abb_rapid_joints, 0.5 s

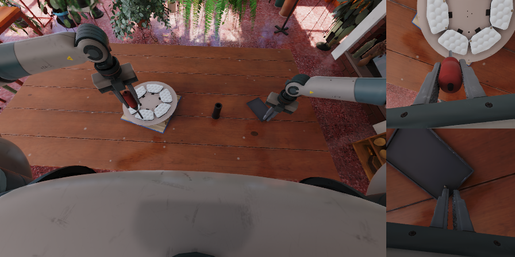R joints 81 58 -116 101 -103 58 74, 532 -400 20, -1 0 -100, -45 -89 0, 9. L joints 78 59 -82 130 -97 92 -80, 463 282 215, 0 0 -100, 49 -87 0, 36. Torso joints 762. Base. Camera 117 3 706, 43 2 -90, 5 -100 0
T_ROB_R: MoveAbsJ [80.9,58.1,-115.8,101.0,-102.5,58.4,74.2], vmax, fine, tool0;
T_ROB_R: g_MoveTo 8.6;
T_ROB_L: MoveAbsJ [77.6,58.7,-82.2,129.8,-97.1,92.1,-80.0], vmax, fine, tool0;
T_ROB_L: g_MoveTo 36.4;
Set_torso [762.4];
Set_base [0.0,0.0,0.0];

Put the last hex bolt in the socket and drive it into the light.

T_ROB_R: MoveAbsJ [80.8,57.7,-115.5,99.3,-101.6,58.3,72.7], vmax, fine, tool0;
T_ROB_R: g_MoveTo 9.3;
T_ROB_L: MoveAbsJ [77.4,58.6,-82.3,129.9,-97.3,92.0,-79.9], vmax, fine, tool0;
T_ROB_L: g_MoveTo 0.2;
Set_base [0.0,0.2,0.0];
